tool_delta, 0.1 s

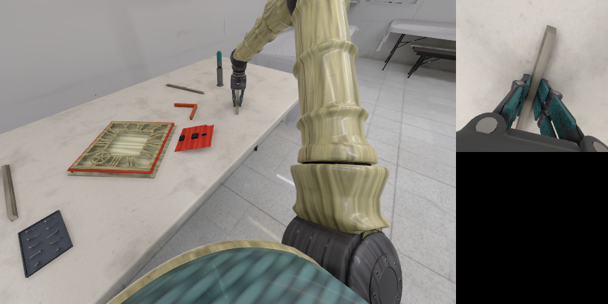R 55 485 894, 0 100 0, -100 0 6, 19. Base. Head -37 45. Camera 1263, 0 71 71, 100 0 0

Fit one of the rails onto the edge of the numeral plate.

R500500502500500500481 B500500500
